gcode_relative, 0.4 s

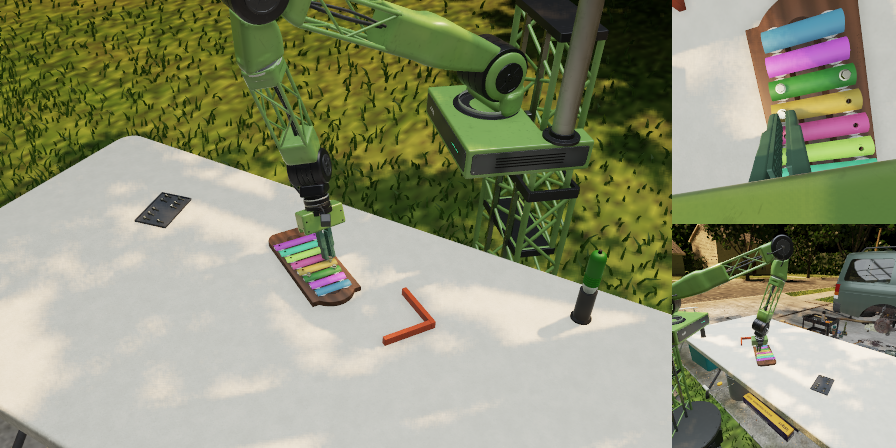R 513 229 25, -15 33 -93, 94 34 -3, 7. Base. Camera 732 1566 1123, -14 -80 -59, -99 17 1

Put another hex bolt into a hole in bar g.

G91 G1 X-0.7 Y-0.3 Z-0.8 A0.0 B0.0 C0.0 S0.0
